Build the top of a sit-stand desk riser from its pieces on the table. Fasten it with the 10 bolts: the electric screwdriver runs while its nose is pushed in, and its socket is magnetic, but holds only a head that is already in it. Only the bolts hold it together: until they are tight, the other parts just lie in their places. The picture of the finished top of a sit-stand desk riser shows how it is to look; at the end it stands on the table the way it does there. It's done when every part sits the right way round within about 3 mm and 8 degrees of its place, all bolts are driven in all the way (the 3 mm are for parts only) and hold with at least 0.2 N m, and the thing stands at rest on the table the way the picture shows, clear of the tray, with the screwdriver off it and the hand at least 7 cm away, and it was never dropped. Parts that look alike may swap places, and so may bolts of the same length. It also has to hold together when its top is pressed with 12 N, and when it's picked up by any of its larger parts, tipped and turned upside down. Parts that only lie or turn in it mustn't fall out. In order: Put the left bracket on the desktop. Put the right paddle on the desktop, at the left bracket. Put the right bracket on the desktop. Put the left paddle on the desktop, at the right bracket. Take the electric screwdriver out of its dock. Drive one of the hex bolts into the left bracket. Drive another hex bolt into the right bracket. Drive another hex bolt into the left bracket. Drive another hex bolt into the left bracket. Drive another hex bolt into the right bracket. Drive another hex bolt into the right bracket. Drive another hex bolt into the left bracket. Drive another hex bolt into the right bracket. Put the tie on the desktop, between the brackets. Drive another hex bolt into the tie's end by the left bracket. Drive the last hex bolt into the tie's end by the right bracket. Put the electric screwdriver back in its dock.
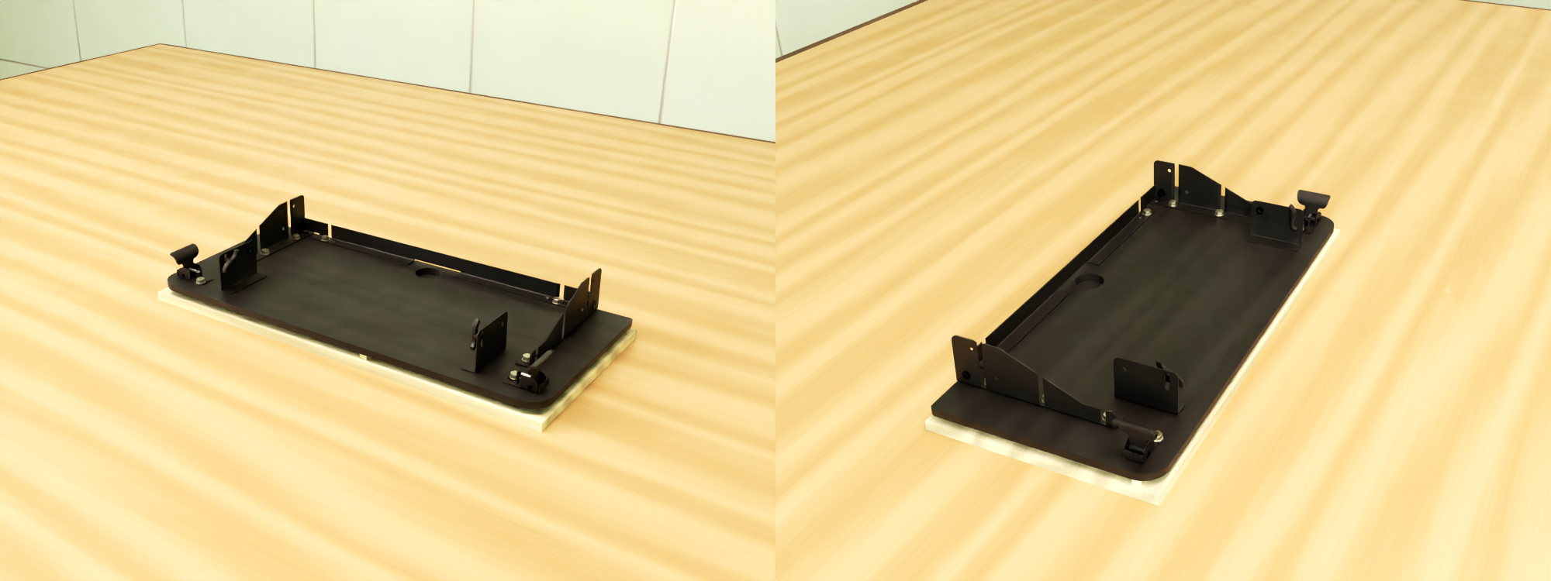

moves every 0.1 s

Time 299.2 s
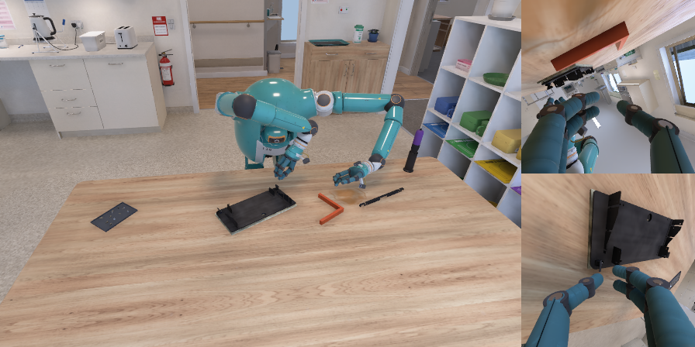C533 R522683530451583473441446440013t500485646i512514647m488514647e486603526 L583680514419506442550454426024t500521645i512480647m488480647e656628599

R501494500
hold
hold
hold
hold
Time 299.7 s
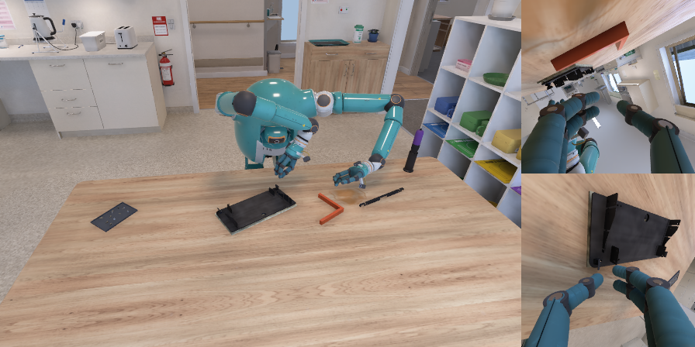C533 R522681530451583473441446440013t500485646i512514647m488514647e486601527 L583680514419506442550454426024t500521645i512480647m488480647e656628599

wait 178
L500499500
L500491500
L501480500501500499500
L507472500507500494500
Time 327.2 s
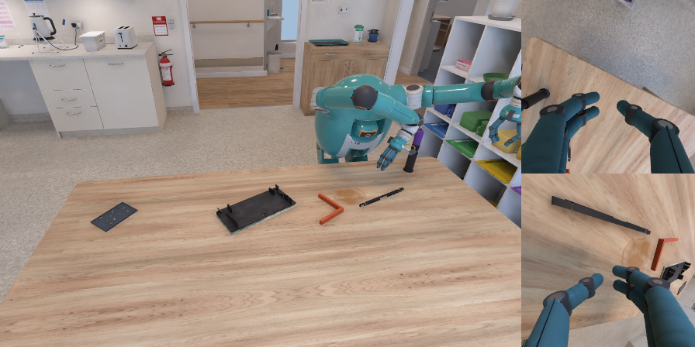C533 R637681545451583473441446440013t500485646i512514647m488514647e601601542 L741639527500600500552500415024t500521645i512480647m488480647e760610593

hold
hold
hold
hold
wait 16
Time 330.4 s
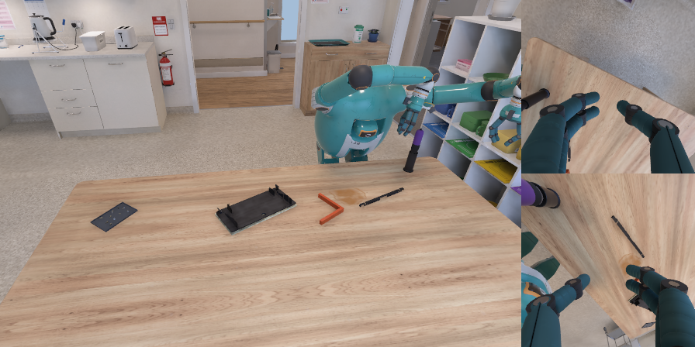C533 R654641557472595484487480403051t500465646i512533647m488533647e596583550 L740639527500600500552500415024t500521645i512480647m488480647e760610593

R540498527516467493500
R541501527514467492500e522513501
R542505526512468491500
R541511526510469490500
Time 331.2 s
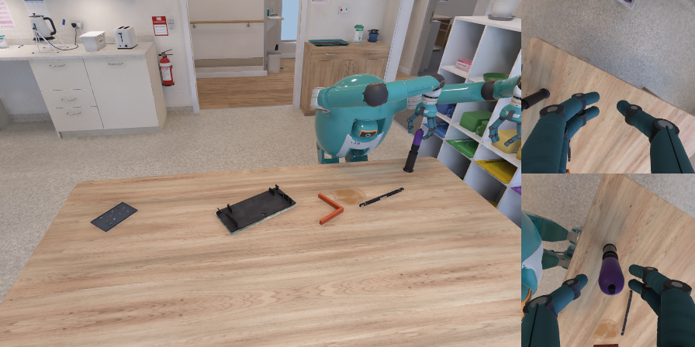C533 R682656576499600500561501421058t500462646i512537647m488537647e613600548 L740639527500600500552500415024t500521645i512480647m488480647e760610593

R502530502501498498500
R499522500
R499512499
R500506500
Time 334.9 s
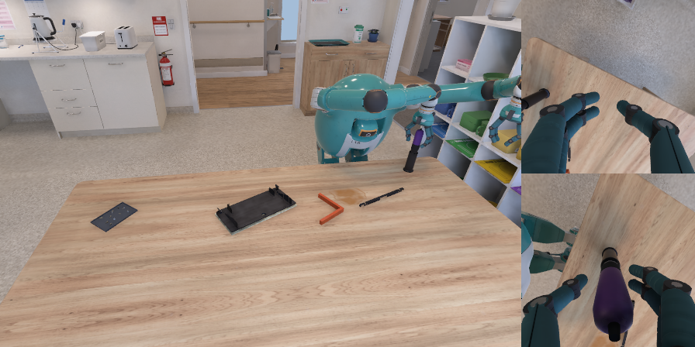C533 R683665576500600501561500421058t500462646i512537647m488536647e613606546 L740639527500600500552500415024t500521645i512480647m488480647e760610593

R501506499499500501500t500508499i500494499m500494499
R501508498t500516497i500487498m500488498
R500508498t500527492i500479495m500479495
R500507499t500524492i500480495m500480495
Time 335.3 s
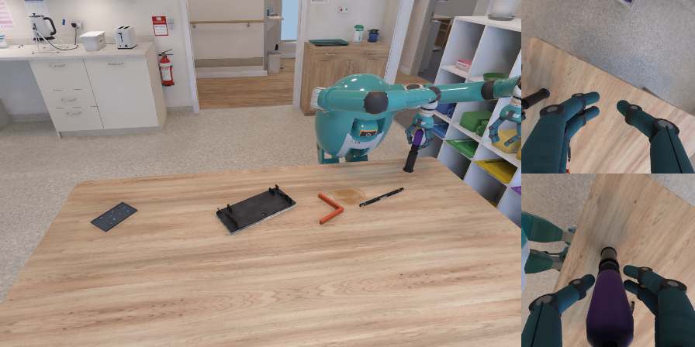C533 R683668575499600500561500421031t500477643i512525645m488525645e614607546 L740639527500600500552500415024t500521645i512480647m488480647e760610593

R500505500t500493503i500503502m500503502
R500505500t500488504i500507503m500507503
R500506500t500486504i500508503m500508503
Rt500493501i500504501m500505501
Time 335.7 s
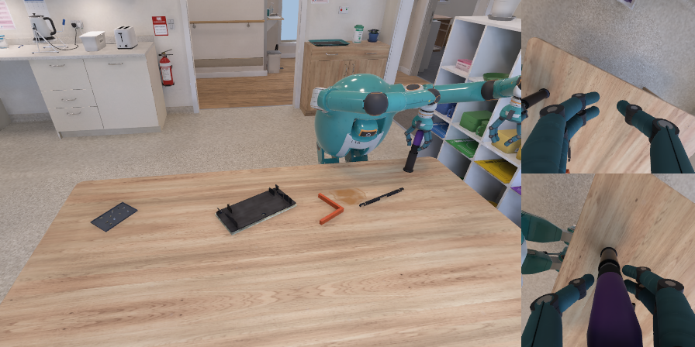C533 R683670575499600500561500421042t500470646i512529647m488528647e614608546 L740639527500600500552500415024t500521645i512480647m488480647e760610593

Rt500499500i500501500m500501500
Rt500502500
Rt500503500i500499500
hold
Rm500499500
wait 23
R500500500501500500500
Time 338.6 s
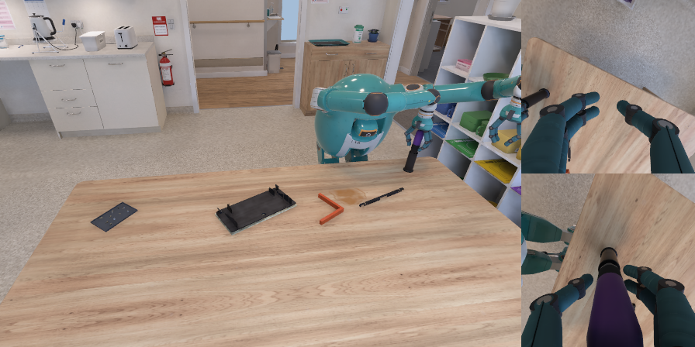C533 R683670575499600500561500421042t500470646i512529647m488529647e614608546 L740639527500600500552500415024t500521645i512480647m488480647e760610593

R500500499502500501500
R500500499502500501500
hold
hold
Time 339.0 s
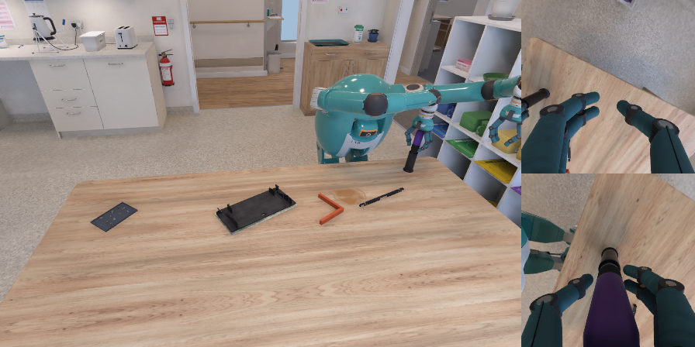C533 R683670575499600502561503421042t500470646i512529647m488529647e614609546 L740639527500600500552500415024t500521645i512480647m488480647e760610593

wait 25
R500501500
R500502500t500502499i500498499m500498499
R500504500t500512497i500491498m500491498
R500504500t500523492i500482495m500483495
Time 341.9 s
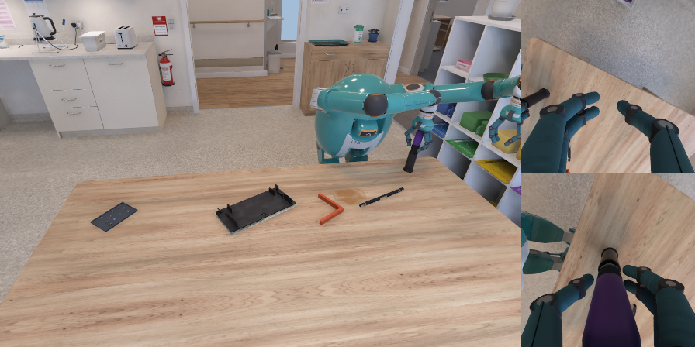C533 R683671575499600502561503421037t500473645i512527646m488527646e614609546 L740639527500600500552500415024t500521645i512480647m488480647e760610593

Rt500531486i500475491m500476492
Rt500527488i500478492m500479493
Rt500526487
Rt500528487i500477492m500479493
hold
hold
Rm500479492
Ri500477491
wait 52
R500501500
R500494500
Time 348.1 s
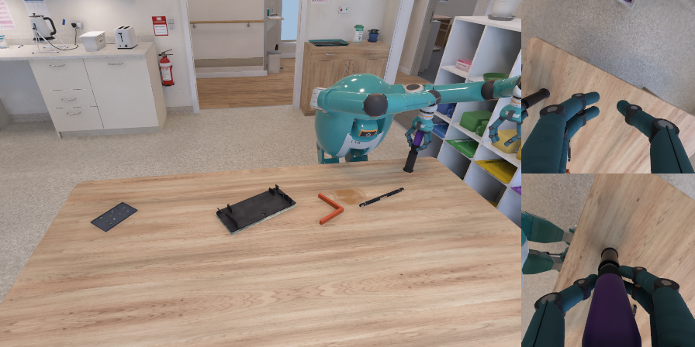C533 R683671575499600502561503421025t500479644i512522646m488521645e614610546 L740639527500600500552500415024t500521645i512480647m488480647e760610593

R500486500
R499475501499500500500e498483504
R498467502
R499465502499500499500
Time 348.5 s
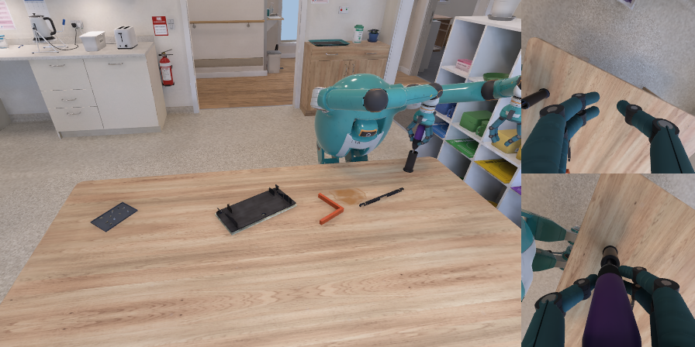C533 R682662575499600501561502421025t500479644i512522646m488521645e613604547 L740639527500600500552500415024t500521645i512480647m488480647e760610593

R500467501
R500468501499500500500
R500469501
R500473501499500500500
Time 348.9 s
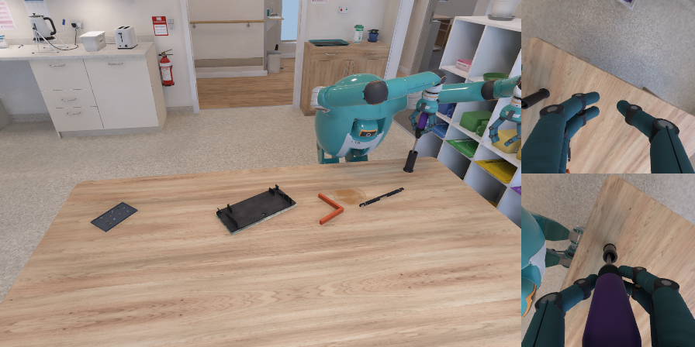C533 R682648576499600500561501421025t500479644i512522646m488521645e613597549 L740639527500600500552500415024t500521645i512480647m488480647e760610593

R500479502
R500485501
R500491501e498492504
R499495500
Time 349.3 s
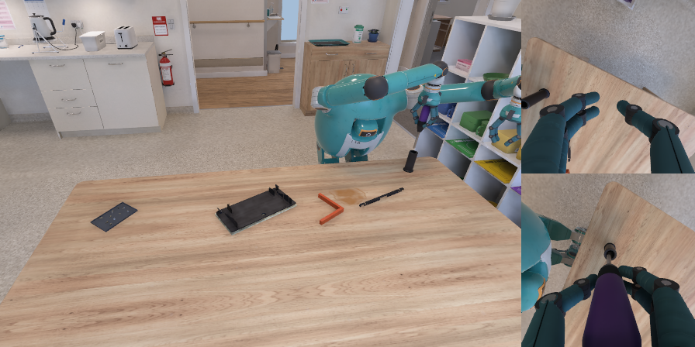C533 R682641576499600500561500421025t500479644i512522646m488521645e613593551 L740639527500600500552500415024t500521645i512480647m488480647e760610593

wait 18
Rt500527487
hold
hold
hold
hold
hold
hold
B500499500
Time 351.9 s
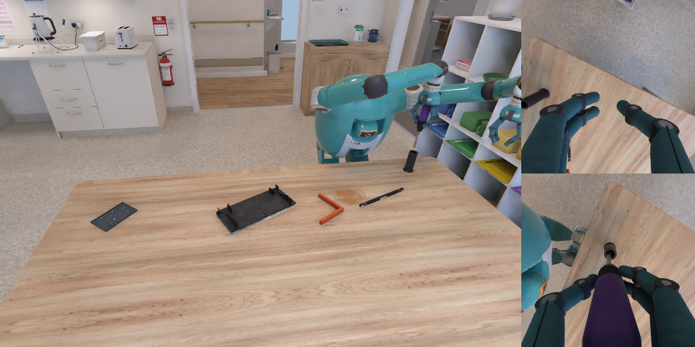C533 R682641576499600500561500421025t500479644i512522646m488521645e613593551 L740639527500600500552500415024t500521645i512480647m488480647e760610593

B500497500
R500499500 B500495500
B501493500
B501491500
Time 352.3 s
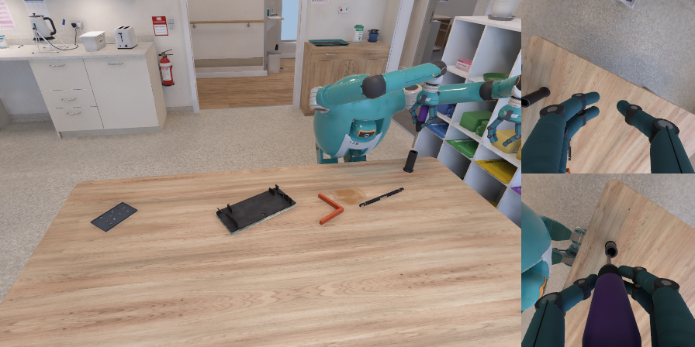C533 R680641576499600500561500421025t500479644i512522646m488521645e611593551 L738639527500600500552500415024t500521645i512480647m488480647e758610593

B501489500
B501487500
B501485500
B501483500
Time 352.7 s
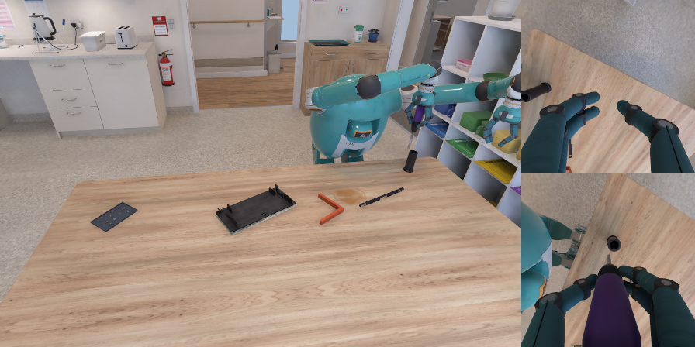C533 R674641574499600500561500421025t500479644i512522646m488521645e605593550 L732639526500600500552500415024t500521645i512480647m488480647e753610591

B501481500
B501479500
B501477500
B501476501
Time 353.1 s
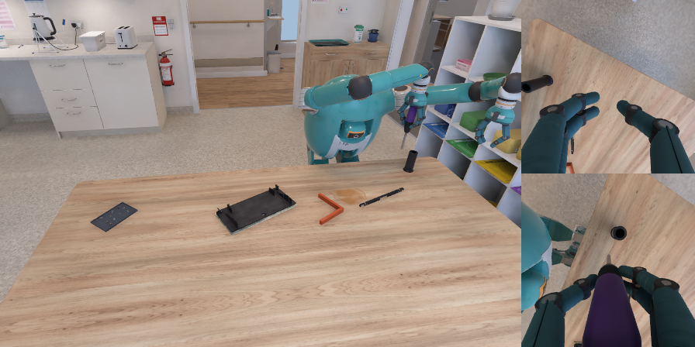C533 R665641573499600500561500421025t500479644i512522646m488521645e597593548 L723639524500600500552500415024t500521645i512480647m488480647e744610590

B502474501
B502472500
B502471500
B502470500
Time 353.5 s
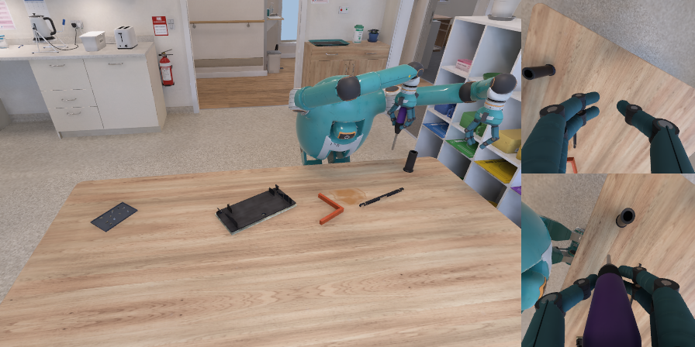C533 R653641570499600500561500421025t500479644i512522646m488521645e585593546 L711639522500600500552500415024t500521645i512480647m488480647e733610588

B502468500
B502467500
B502465500
B502464500
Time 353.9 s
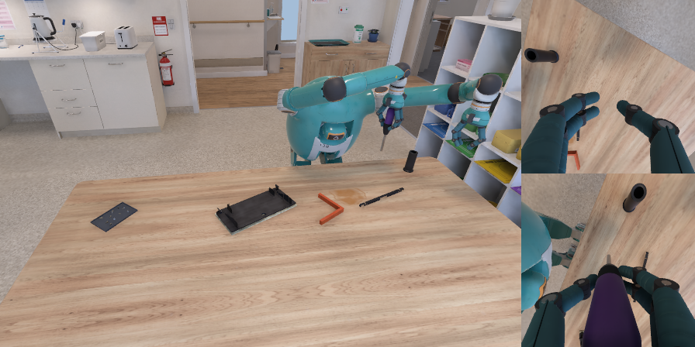C533 R638641567499600500561500421025t500479644i512522646m488521645e571593543 L697639519500600500552500415024t500521645i512480647m488480647e719610585

B502464500
B503463501
Rm500478491 B503462501
B503461500
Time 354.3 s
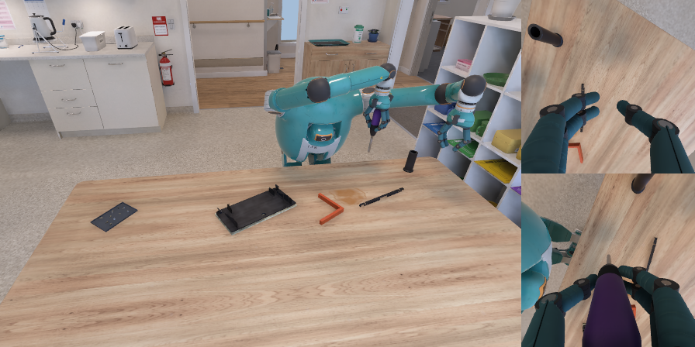C533 R623641564499600500562500421025t500479644i512522646m488521645e555593540 L681639516500600500553500415024t500521645i512480647m488480647e703610582

B502460500
B502460500
B502460500
B503459500
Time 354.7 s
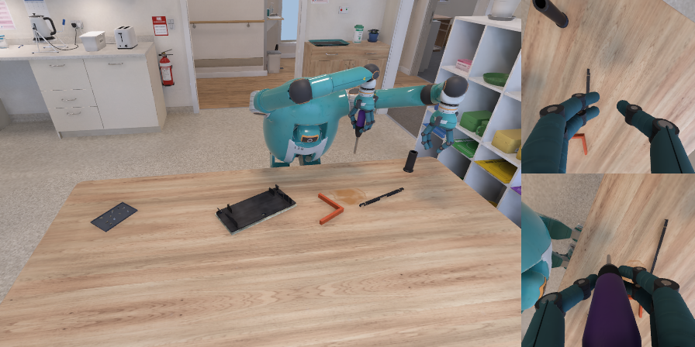C533 R605641561499600500562500421025t500479644i512522646m488521645e538593537 L664639513500600500552500415024t500521645i512480647m488480647e686610579

R500499500 B503459501
B503459501
B502459500
B502459500
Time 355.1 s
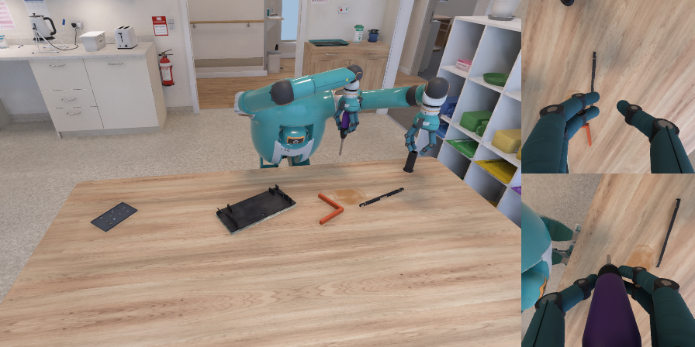C533 R588641558499600500562500421025t500479644i512522646m488521645e521593533 L647639509500600500553500415024t500521645i512480647m488480647e668610575

B503460500
B503460500
B503460500
B502461500
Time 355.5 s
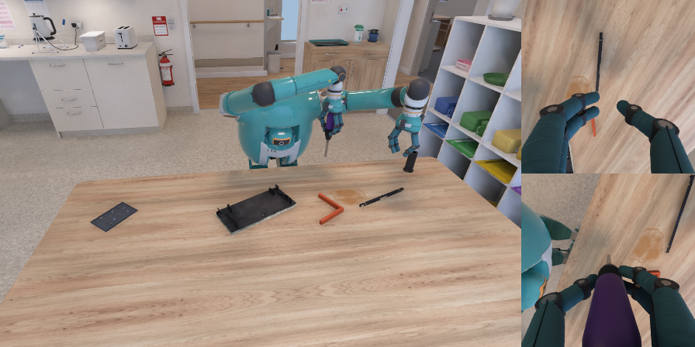C533 R571641554499600500562500421025t500479644i512522646m488521645e504593530 L630639505500600500553500415024t500521645i512480647m488480647e651610572

B502462501
B502463501
B502464500
B502465500
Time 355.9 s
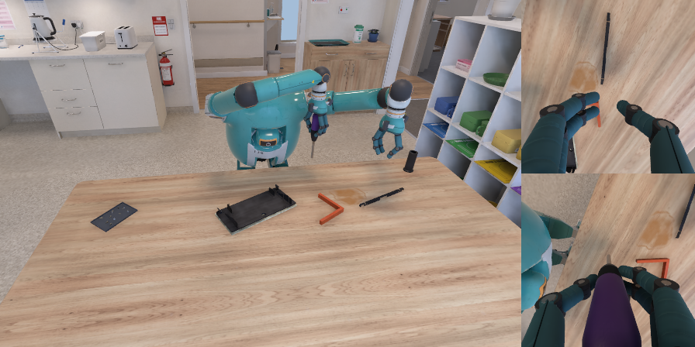C533 R555641551499600500562500421025t500479644i512522646m488521645e488593526 L614639503500600500553500415024t500521645i512480647m488480647e635610569

B503466500
B503467500
B502468500
B502469500
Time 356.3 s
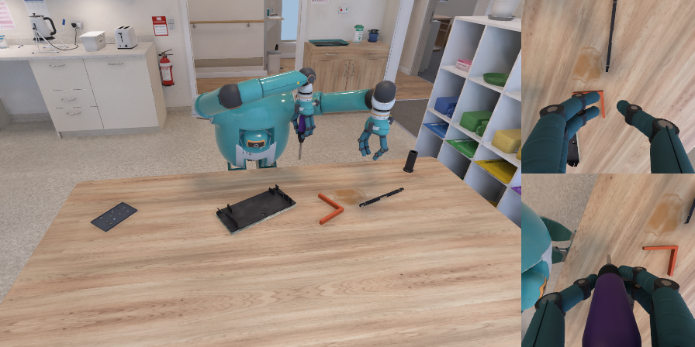C533 R541641548499600500562500421025t500479644i512522646m488521645e474593523 L600639500500600500553500415024t500521645i512480647m488480647e621610566

B502471500
B501472500
B501474501
B502476501
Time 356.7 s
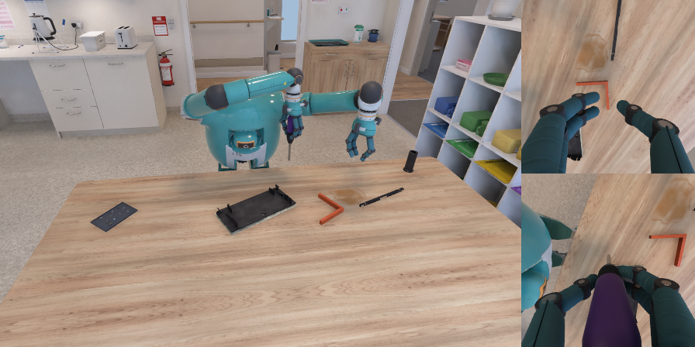C533 R530641546499600500562500421025t500479644i512522646m488521645e462593521 L589639498500600500553500415024t500521645i512480647m488480647e609610564

B502478500
B501479500
B501481500
B501483500
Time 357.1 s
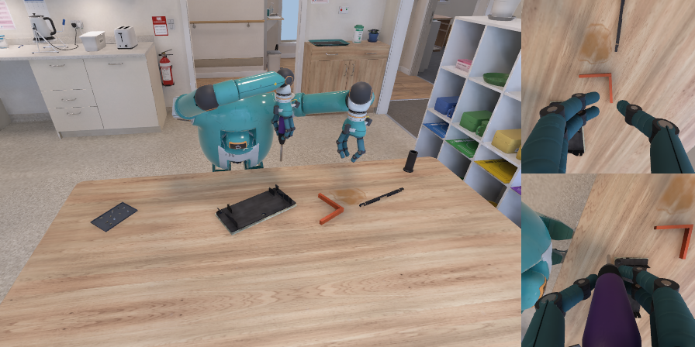C533 R521641544499600500562500421025t500479644i512522646m488521645e453593519 L580639496500600500553500415024t500521645i512480647m488480647e600610562

B501485500
B501487500
B501489500
B500491500
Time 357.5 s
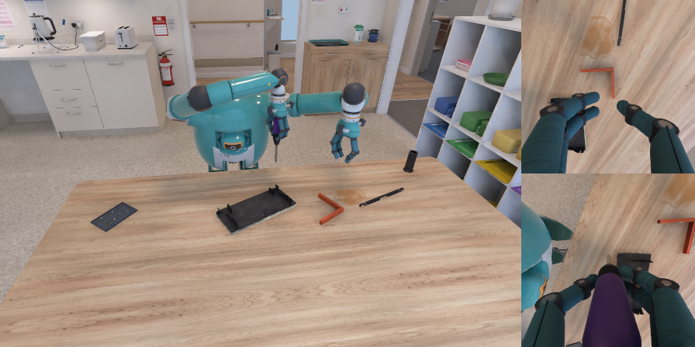C533 R516641543499600500562500421025t500479644i512522646m488521645e447593518 L575639495500600500553500415024t500521645i512480647m488480647e595610560

B500493500
B500496500
B500498500
hold
hold
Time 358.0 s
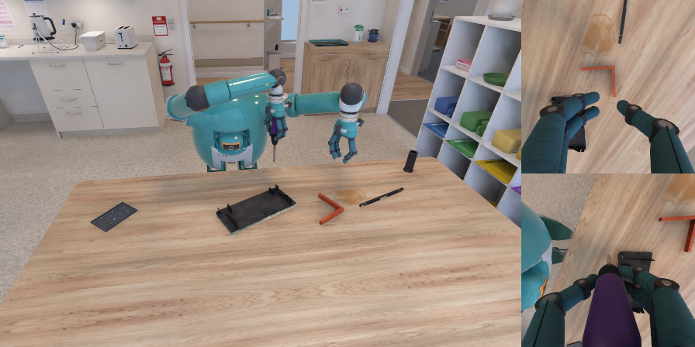C533 R515641543499600500562500421025t500479644i512522646m488521645e445593518 L573639494500600500553500415024t500521645i512480647m488480647e593610560

Ri500476490
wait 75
R498499499
R489500496500498500500
R477501492500495500500
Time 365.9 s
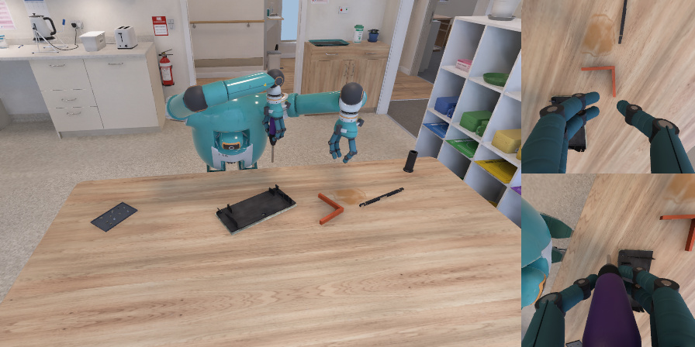C533 R511641542499600500564500423025t500479644i512522646m488521645e444593517 L573639495500600500553500415024t500521645i512480647m488480647e593610560

R464503487500491500500
R455504484500489500500t500527488
R451505483500487500500
R451505483500485500500e452509484
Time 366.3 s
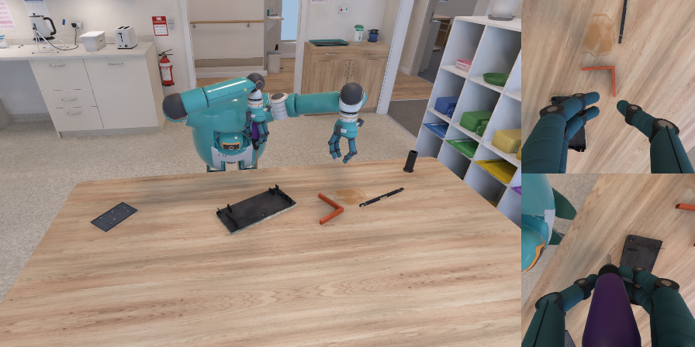C533 R492644535500600499576499435025t500479644i512522646m488521645e427597508 L573639494500600500553500415024t500521645i512480647m488480647e593610560

R451505483500484501500
R451504483500483501500
R451505482501482501500
R450505481501481501500
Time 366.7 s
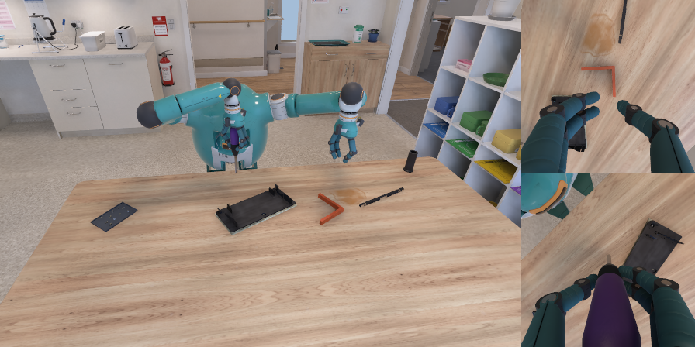C533 R471646527500600500590500457025t500479644i512522646m488521645e405603503 L573639494500600500553500415024t500521645i512480647m488480647e593610560

R451505482500480501500e445508504
R451505483500479500500e443501511
R451504483500479500500
R451504483500479500500
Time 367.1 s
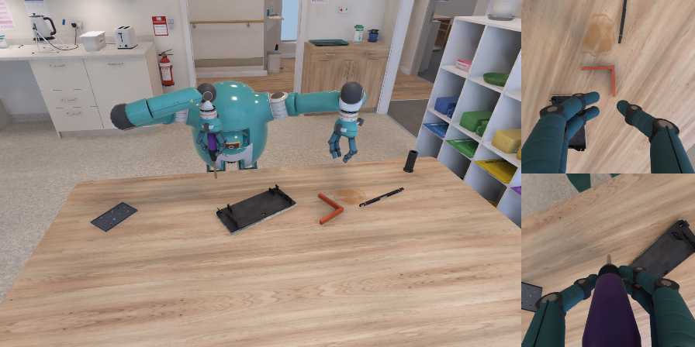C533 R450648519501600499599499486025t500479644i512522646m488521645e380606506 L573639495500600500553500415024t500521645i512480647m488480647e593609561

R451506483500478501500
R452503483500477501500
R452504484500477501500
R451505483500477501500e455506534
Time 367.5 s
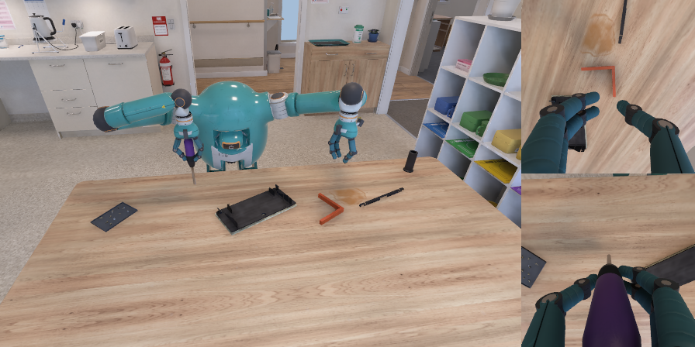C533 R428651512500600499598500520025t500479644i512522646m488521645e359613516 L573639494500600500553500415024t500521645i512480647m488480647e593610561

R451505483500477500500t500527487 Le500502499
R452504484500477500500e463502538
R452503483499477500500
R451507483500477501500
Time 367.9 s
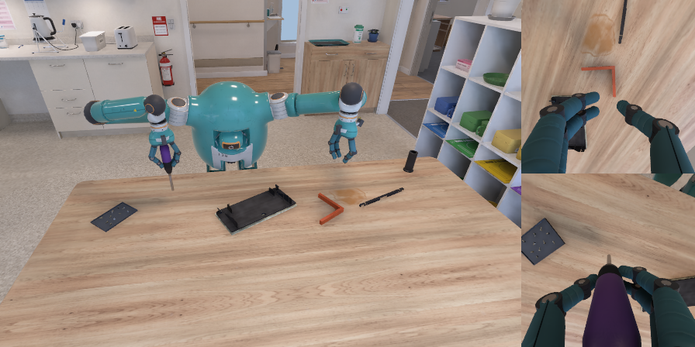C533 R407654505501600500586499551025t500479644i512522646m488521645e342613533 L573639494500600500553500415024t500521645i512480647m488480647e593610560

R452504482500478501500
R452504482500479501500
R452504483499479500500
R453505484499480500500
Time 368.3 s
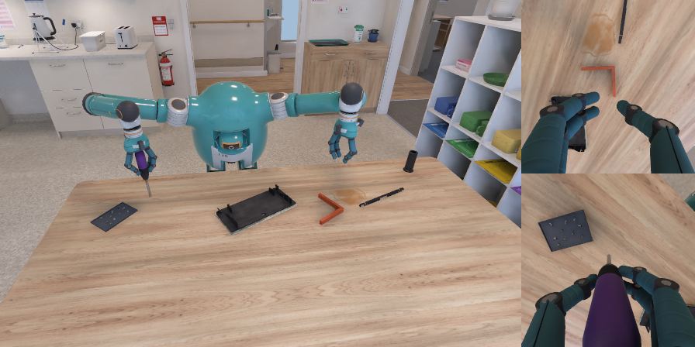C533 R386656497501600500566499575024t500479644i512522646m488520645e335610548 L573639494500600500553500415024t500521645i512480647m488480647e593610560

R452505483500481501500
R452505482500482501500
R452505482499483500500
R451506483499484500500
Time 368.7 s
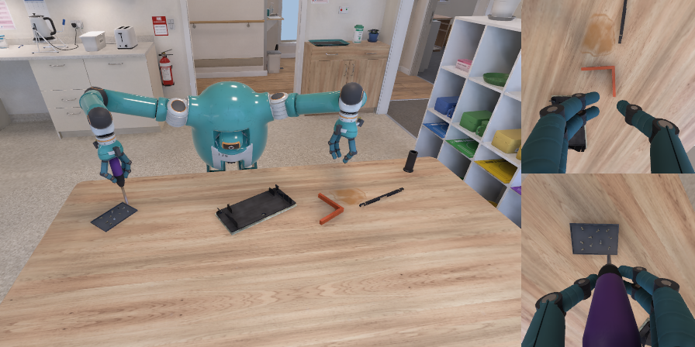C533 R365659489501600500544500590024t500479644i512522646m488520645e333607556 L573639494500600500553500415024t500521645i512480647m488480647e593610560

R451506483500485501500
R454507484500487501500
R463511486500490501500
R473513490499493501500
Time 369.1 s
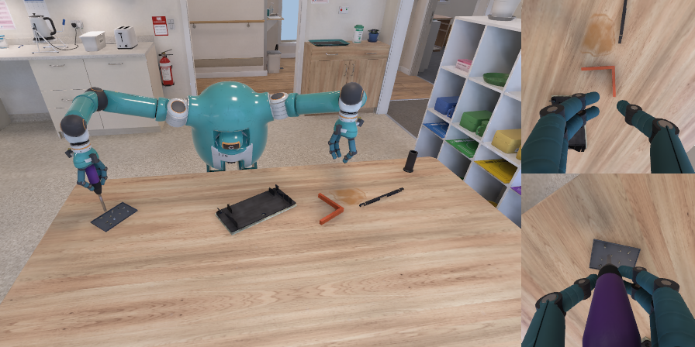C533 R347663482501600500528499596024t500479644i512522646m488520645e332608556 L573639494500600500553500415024t500521645i512480647m488480647e593610560

R486513495499496500500
R496511499
hold
R501501500500500501500
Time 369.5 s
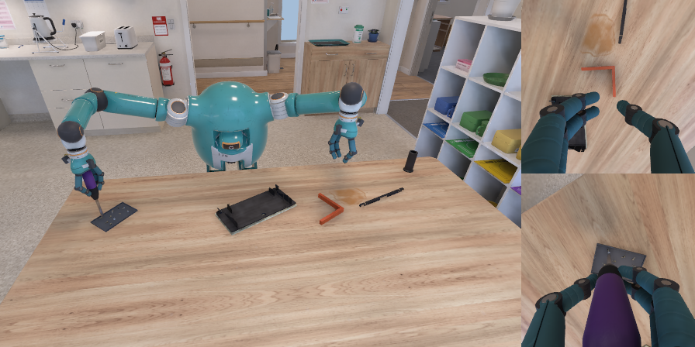C533 R345667482501600500526500597024t500479644i512522646m488520645e332608556 L573639494500600500553500415024t500521645i512480647m488480647e593610560

hold
hold
hold
hold
hold
hold
hold
hold
hold
hold
hold
hold
hold
hold
hold
hold
hold
hold
hold
hold
hold
hold
hold
hold
hold
hold
hold
hold
hold
hold
hold
hold
hold
hold
Rm500479492
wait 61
R498500501
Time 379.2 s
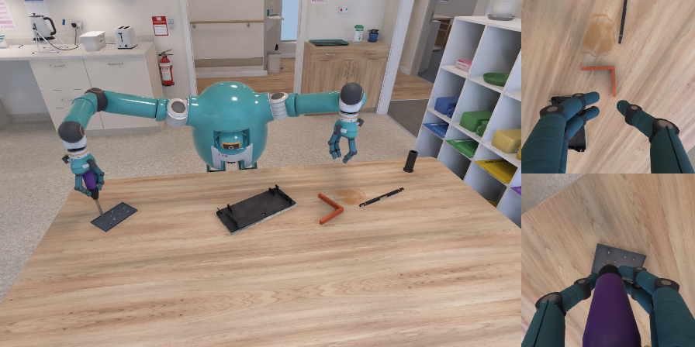C533 R345667482500600500526500597024t500479644i512522646m488520645e332608555 L573639494500600500553500415024t500521645i512480647m488480647e593610560

R496502502
R495503502
R496503501
R498503501500499499500
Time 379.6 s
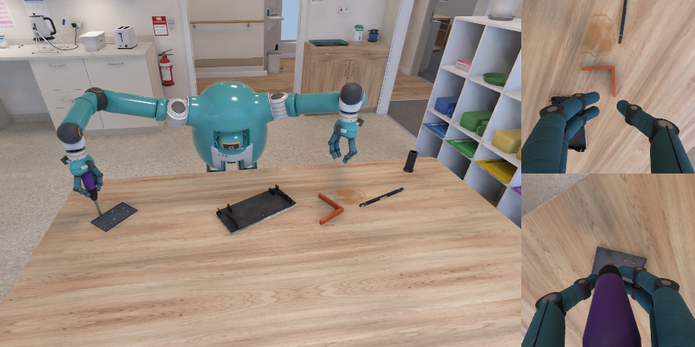C533 R343669482500600500526500597024t500479644i512522646m488520645e332608556 L573639494500600500553500415024t500521645i512480647m488480647e593610560

R499503501
R500502500500500500500
hold
R501500500i500477491
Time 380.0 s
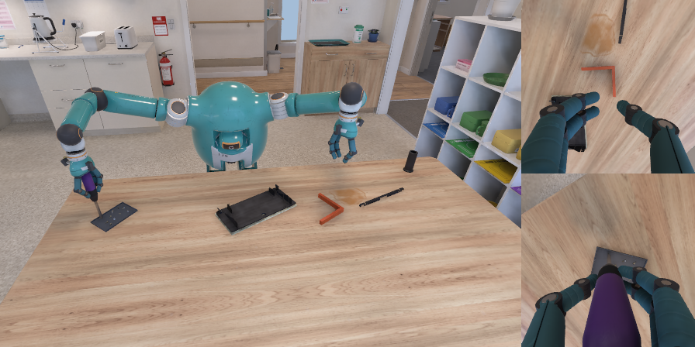C533 R343670482501600500526500597024t500479644i512522646m488520645e332608556 L573639494500600500553500415024t500521645i512480647m488480647e593610560

hold
hold
hold
hold
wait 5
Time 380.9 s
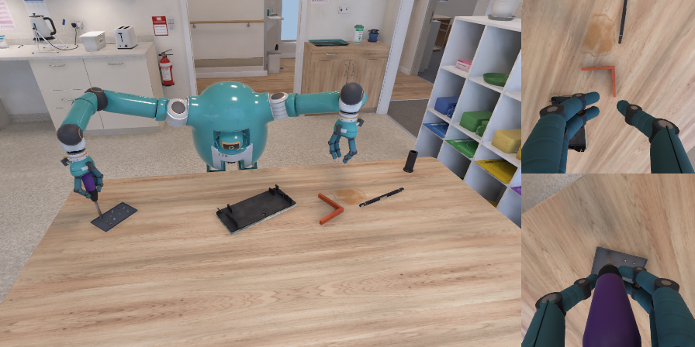C533 R343670482501600500526500597024t500479644i512522646m488520645e332608556 L573639494500600500553500415024t500521645i512480647m488480647e593610560

hold
hold
hold
hold
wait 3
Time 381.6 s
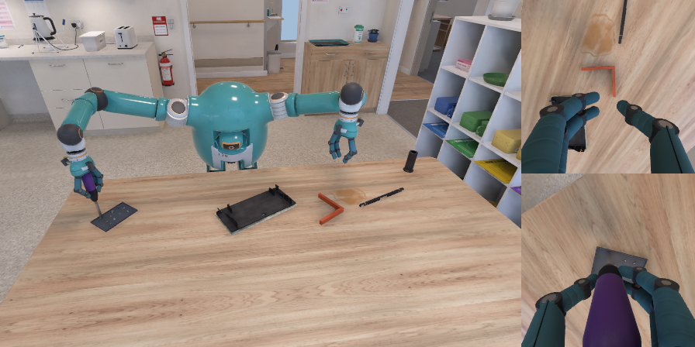C533 R343670482501600500526500597024t500479644i512522646m488520645e332608556 L573639494500600500553500415024t500521645i512480647m488480647e593610560

R500500499500501500500
R500500498500502500500
R499500495500504500500
R499500491500507500500
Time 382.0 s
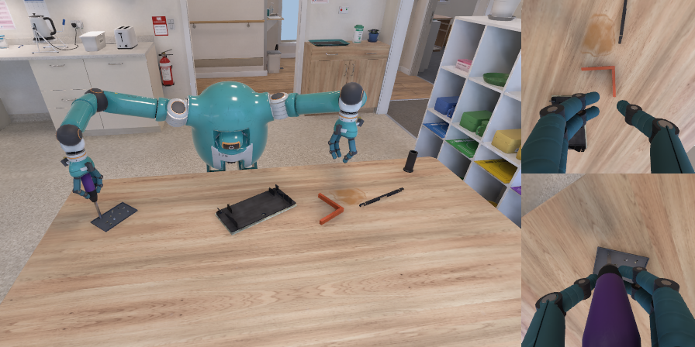C533 R343670481501600500530500595024t500479644i512522646m488520645e332609555 L573639495500600500553500415024t500521645i512480647m488480647e593610560

R498500487500511500500
R496500484500514500500
R493500487500513500500
R491500493499510500500
